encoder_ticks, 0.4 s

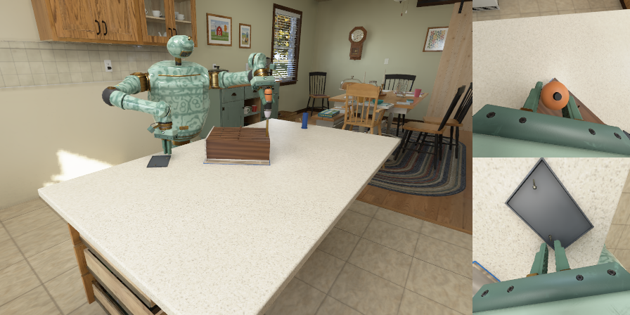R joints 95 32 -96 90 -126 95 75, 546 -152 798, 0 0 -100, -69 -72 0, 14. L joints 110 38 -77 67 100 -98 64, 725 315 1051, 52 7 -85, 12 -99 -1, 35. Torso joints 229. Base. Camera 1854 -268 1240, -88 33 -35, 35 94 0
3127,2407,952,3074,616,3131,2896,14,3295,2476,1169,2806,3181,935,2779,35,229,0,0,2048

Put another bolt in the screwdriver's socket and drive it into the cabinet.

3127,2407,952,3073,616,3131,2896,14,3286,2479,1170,2808,3176,946,2777,0,228,0,0,2048
